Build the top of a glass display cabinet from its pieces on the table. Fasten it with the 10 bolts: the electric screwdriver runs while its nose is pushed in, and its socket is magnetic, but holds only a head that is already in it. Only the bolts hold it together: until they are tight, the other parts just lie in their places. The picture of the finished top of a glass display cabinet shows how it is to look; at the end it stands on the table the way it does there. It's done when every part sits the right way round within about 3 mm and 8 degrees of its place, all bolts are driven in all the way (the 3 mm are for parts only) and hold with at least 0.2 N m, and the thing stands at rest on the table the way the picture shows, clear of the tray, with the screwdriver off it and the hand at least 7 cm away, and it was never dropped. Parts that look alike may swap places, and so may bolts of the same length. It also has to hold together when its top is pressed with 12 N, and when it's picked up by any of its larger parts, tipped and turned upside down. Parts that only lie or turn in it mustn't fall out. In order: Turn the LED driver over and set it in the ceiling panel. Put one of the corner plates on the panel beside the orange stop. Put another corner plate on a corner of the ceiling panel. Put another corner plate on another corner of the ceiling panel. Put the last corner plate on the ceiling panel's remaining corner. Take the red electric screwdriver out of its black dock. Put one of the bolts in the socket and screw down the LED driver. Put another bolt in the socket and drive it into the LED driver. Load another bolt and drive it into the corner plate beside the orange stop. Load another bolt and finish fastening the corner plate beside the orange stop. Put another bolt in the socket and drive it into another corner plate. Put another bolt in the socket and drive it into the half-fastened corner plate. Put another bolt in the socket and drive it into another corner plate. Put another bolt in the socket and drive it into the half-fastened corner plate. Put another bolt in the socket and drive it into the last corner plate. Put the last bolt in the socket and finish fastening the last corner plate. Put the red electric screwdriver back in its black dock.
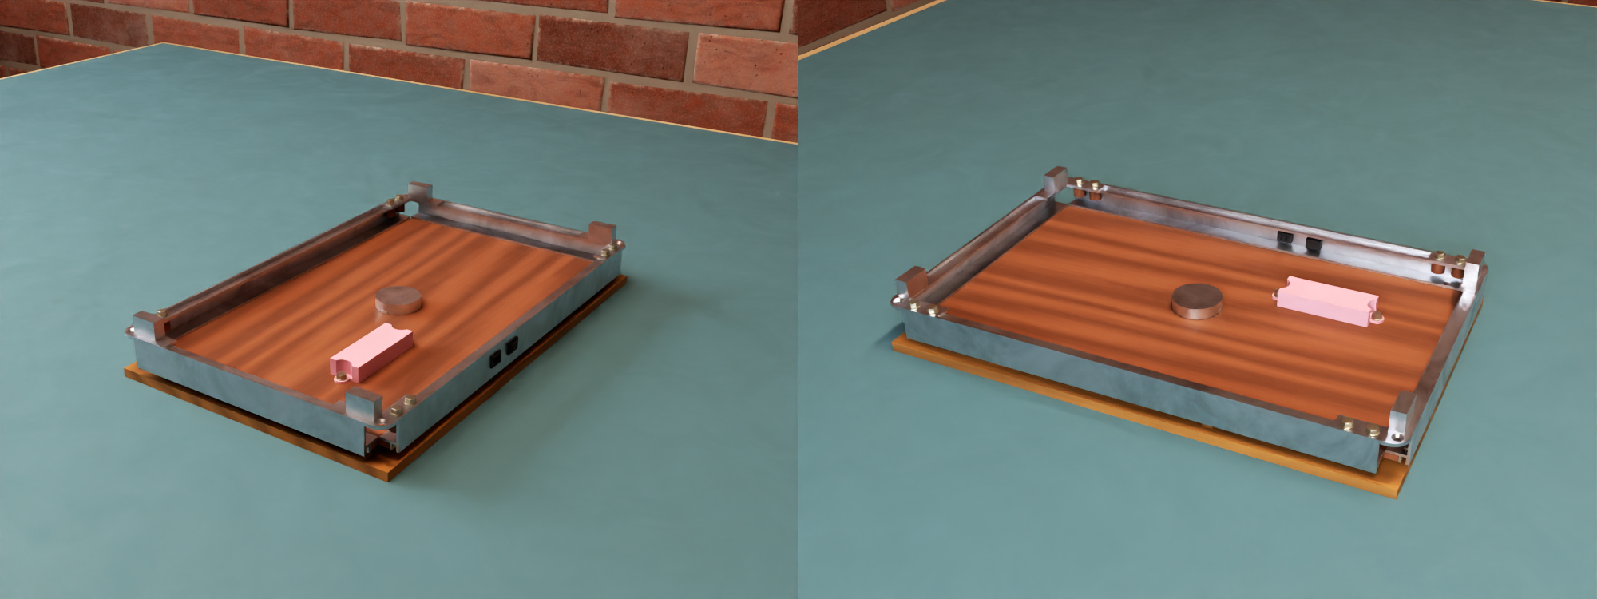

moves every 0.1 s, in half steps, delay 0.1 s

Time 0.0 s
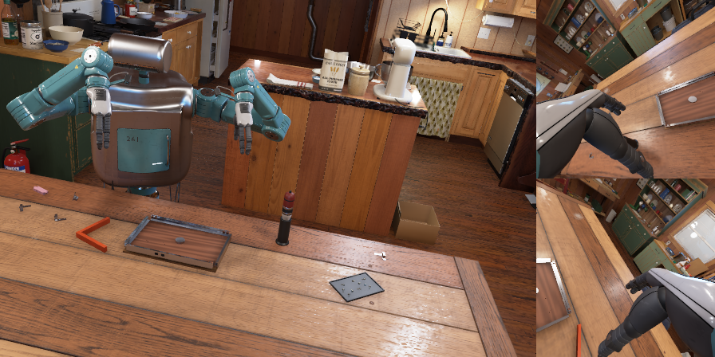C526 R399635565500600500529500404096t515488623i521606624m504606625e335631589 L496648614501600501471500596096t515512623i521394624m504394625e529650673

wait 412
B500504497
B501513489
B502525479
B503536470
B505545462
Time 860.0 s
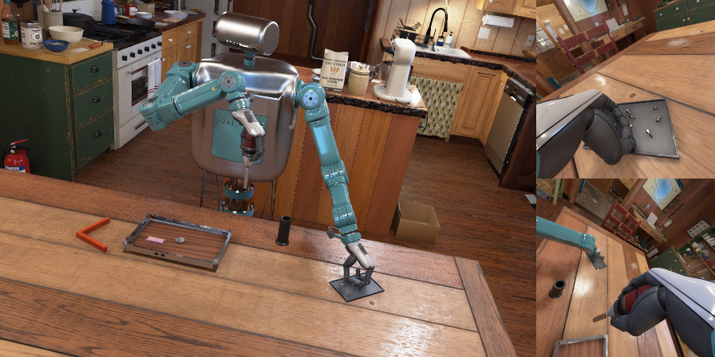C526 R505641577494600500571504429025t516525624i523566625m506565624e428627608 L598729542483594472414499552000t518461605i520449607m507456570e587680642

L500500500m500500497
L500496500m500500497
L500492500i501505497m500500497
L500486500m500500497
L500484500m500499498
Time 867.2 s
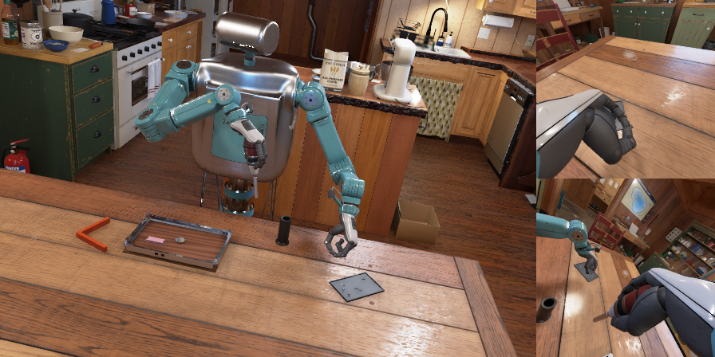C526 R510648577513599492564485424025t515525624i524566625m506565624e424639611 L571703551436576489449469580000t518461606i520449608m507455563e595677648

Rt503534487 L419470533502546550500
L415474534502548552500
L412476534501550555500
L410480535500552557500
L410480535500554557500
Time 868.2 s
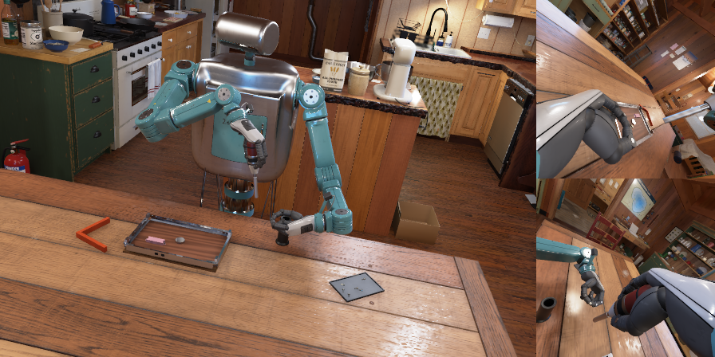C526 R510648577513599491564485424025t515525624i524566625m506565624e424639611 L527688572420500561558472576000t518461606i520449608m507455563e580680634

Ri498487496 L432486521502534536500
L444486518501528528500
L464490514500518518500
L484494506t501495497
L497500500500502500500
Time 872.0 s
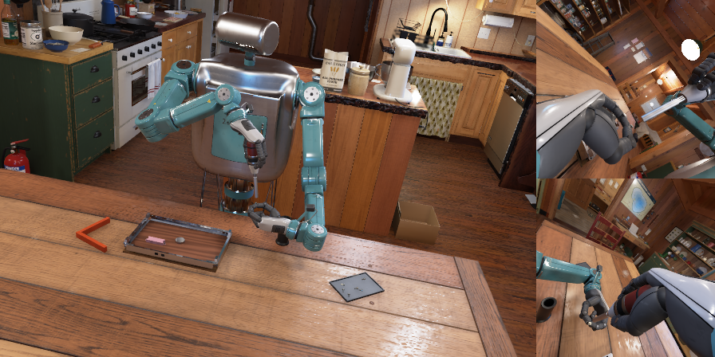C526 R510648577513599491564485424025t515525624i524566625m507566624e424639611 L514684577441480578581490558000t518461606i520449608m507455563e565678623

hold
hold
Rm499488495
hold
hold
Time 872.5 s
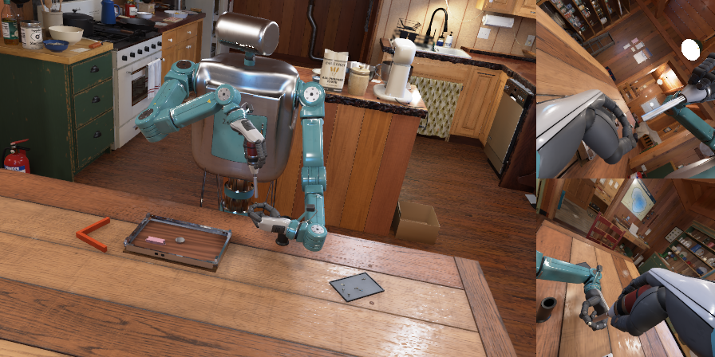C526 R510648577513599491564485424025t515525624i523566625m507566624e424639611 L514684577441480578581490558000t518461606i520449608m507455563e565678623

hold
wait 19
Li500504497
hold
hold
hold
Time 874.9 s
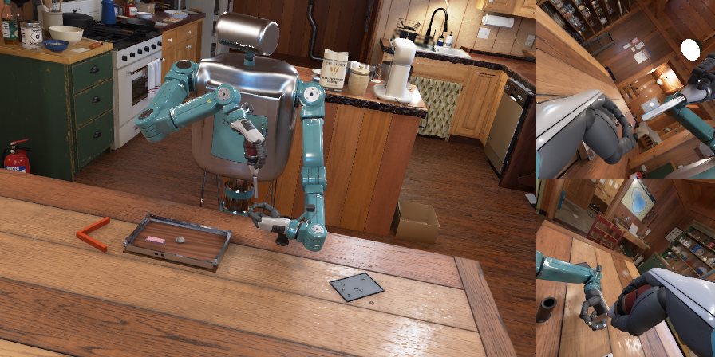C526 R510648577513599491564485424025t515525624i523566625m507566624e424639611 L514684577441480578581490558000t518461606i519449608m507455563e565678623

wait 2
Ri499487496
L500496500
L499490499
L500486497
L500484497
L500484497
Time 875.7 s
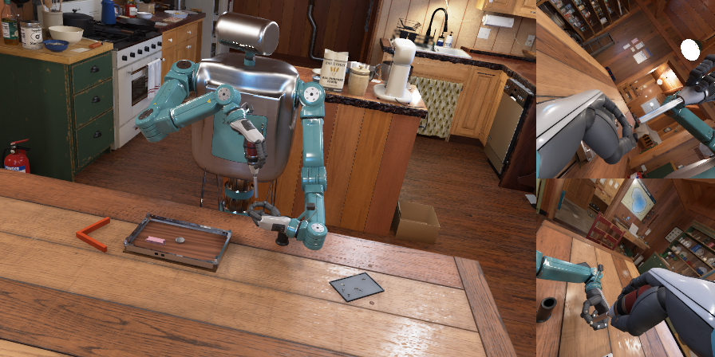C526 R510648577513599491564485424025t515525624i524566625m507566624e424639611 L514682577441480578581490558000t518461606i519449608m507455563e566678623

L500486497
L500488497
L499490499
L500494500
hold
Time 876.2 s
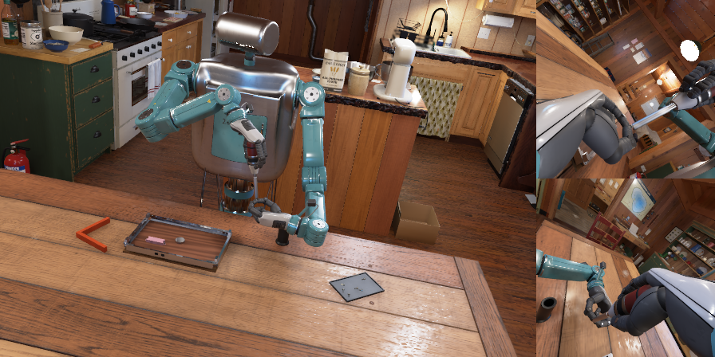C526 R510648577513599491564485424025t515525624i524566625m507566624e424639611 L514679576441481578581490558000t518461606i519449608m507455563e566678623

L499498501
hold
L498498504
hold
hold
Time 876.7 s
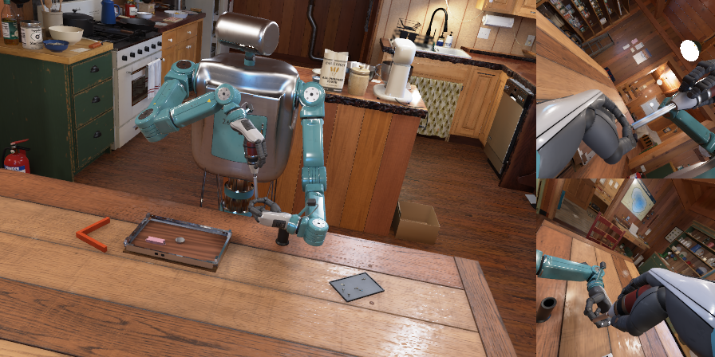C526 R510648577513599492564485424025t515525624i524566625m507566624e424639611 L514679577441480578580490558000t518461606i519449607m507455563e566679624

L499498501
hold
L499500501
L499500501497506497500
L497498500497514494500
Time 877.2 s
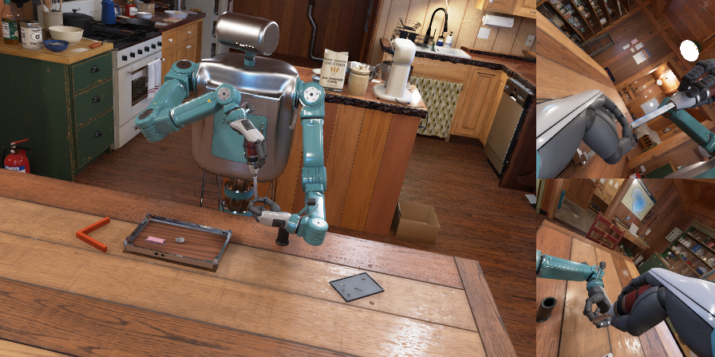C526 R510648578513599491564485424025t515525624i524566625m507566624e424639611 L513679577441480578580490559000t518461606i519449607m507455563e566679624

L497498500497520494500i501504498e508476464
R500500500 L500498500499520496500
Rt504534487 L500498500499512496500e507480475
L500498500499504499500
hold
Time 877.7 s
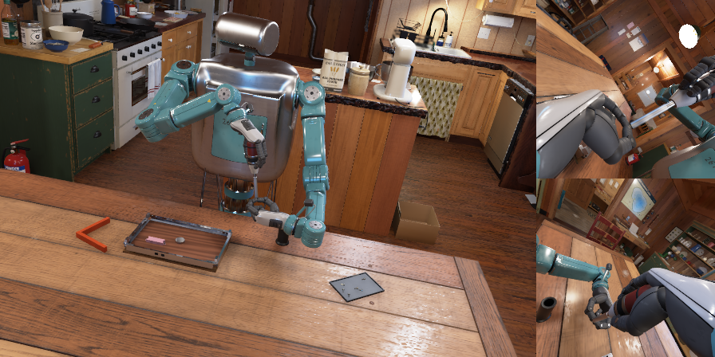C526 R510648577513599492564485424025t515525624i524566625m507566624e424639611 L514679577451484586587488547000t518461606i520449608m507455563e567674617

hold
hold
hold
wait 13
L500500500497494500500
L500502500497488500500
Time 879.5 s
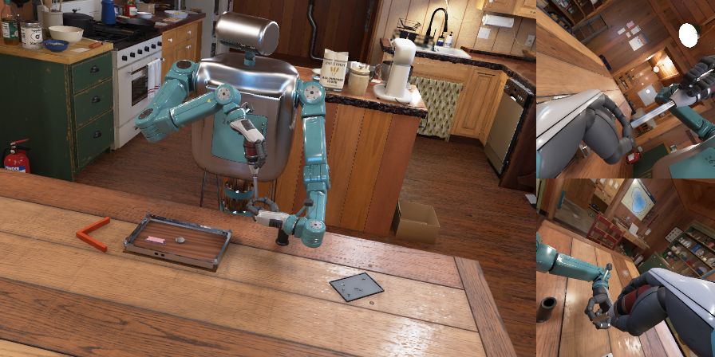C526 R510648578513599491564485424025t516525624i524566625m507566624e424639612 L514679577452484586587488547000t518461606i520449608m507455563e567673617

L501502501499484501500
L501500501497484503500
L501500501496478501500
L501500501494472503500
L503500503494468503500
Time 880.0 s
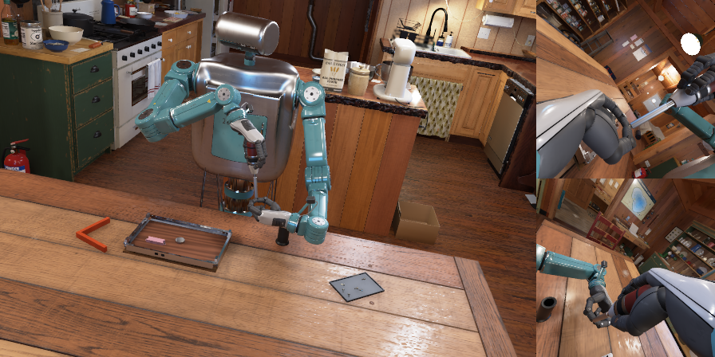C526 R510648577513599492564485424025t516525624i524566625m507566624e424639612 L513679577438486577578491562000t518461606i520449608m507455563e570679627

L501500501494468503500
L501500501496468504500
L501500501494468505500
L501500501494466505500
L501500501494468503500
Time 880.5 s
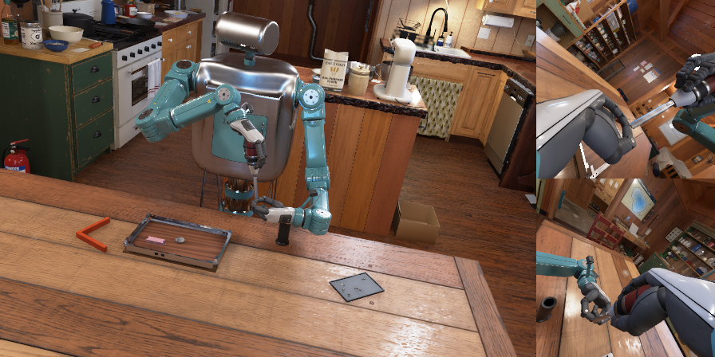C526 R510648577513599492564485424025t516525624i524566625m507566624e424639612 L513679576418488556557497582000t518461606i520449608m507455563e571685642

L501500501499484501500
L499500501500504500500
L496500498503520500500
L496498498506528497500
L497498500503520497500
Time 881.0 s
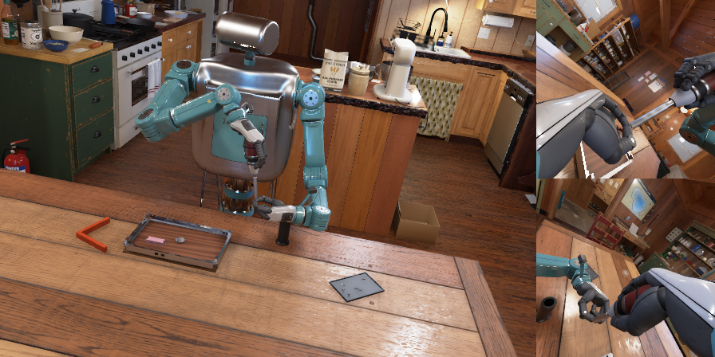C526 R510648577513599492564485424025t516525624i524566625m507566624e424639612 L513679576417487555555498583000t518461606i520449608m507455563e571685640

L500500500501508499500
hold
R501498501499500499500
hold
R500498500
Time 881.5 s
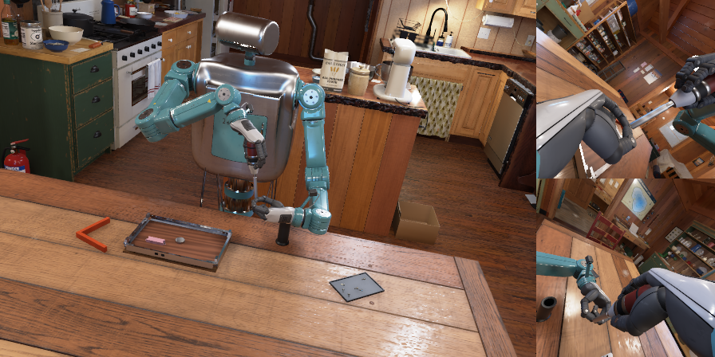C526 R510648578513599491564485424025t516525624i524566625m507566624e424639612 L513679576421487560560496580000t518461606i520449607m507455563e571684638

hold
hold
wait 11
L500500503496492498500
L501498501490480495500
L501498501492488491500
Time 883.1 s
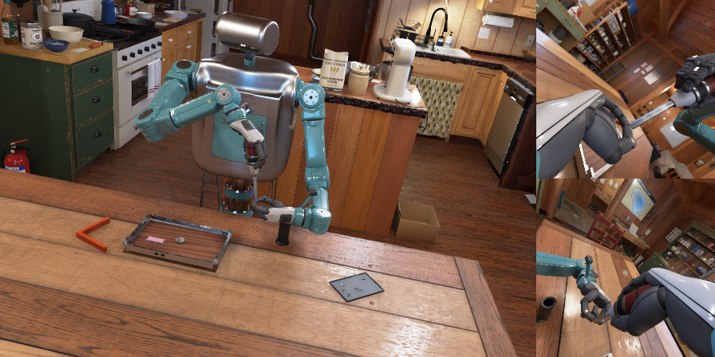C526 R510648577513599491564485424025t516525624i524566625m507565624e424639612 L513679576418489556557497582000t518461606i520449608m507455563e571685642

L499498499495512488500
L497498497500528492500
L497500497503532494500
L500500500503514497500
L501500501497490500500
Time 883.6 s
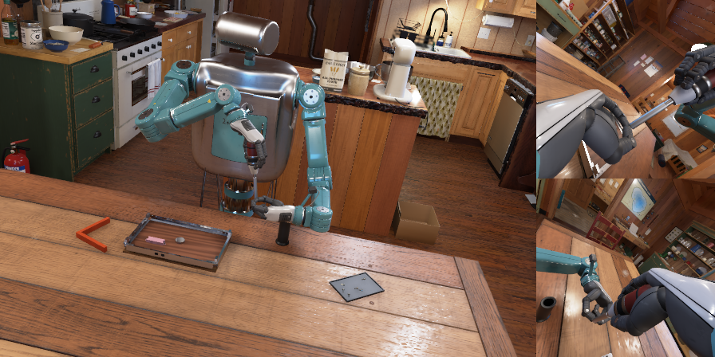C526 R510648577513599491564485424025t516525624i524566625m507566624e424639612 L513679576426496567567494574000t518461606i520449607m507455563e573682633

L503500503496480501500
hold
hold
hold
hold
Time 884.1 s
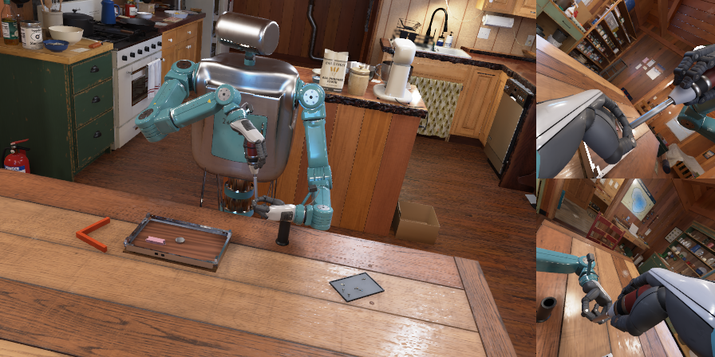C526 R510648577513599491564485424025t516525624i524566625m507566624e424639612 L513679576420497560560496580000t518461606i520449607m507455563e573683638

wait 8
Rt504534486
hold
hold
hold
Lt500495496
Rt504534487 Lt500495497
Li500503499
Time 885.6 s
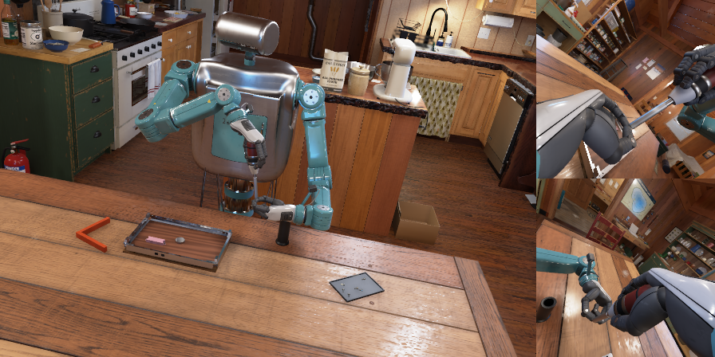C526 R510648578513599491564485424025t516525624i524566625m507566624e424639612 L513679576420497560560496580000t518461606i520449607m507455563e573683638

L500498500497500497500t500496497i500502499
L500498500493500493500
L501500499491500490500
L501506499493500490500
Ri497486495 L503514500t501496498
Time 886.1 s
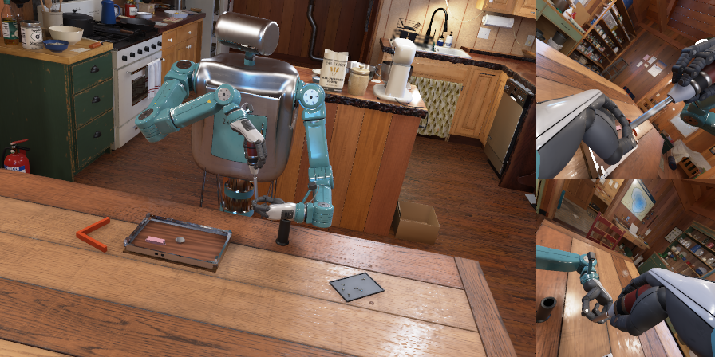C526 R510648578513599491564485424025t516525624i524566625m507565624e424639612 L513680576420505560560496580000t518461606i519449607m507455563e575683637

L503518500m500500501
L501518499
L500512497t500498499i501503498
hold
Rt503534487
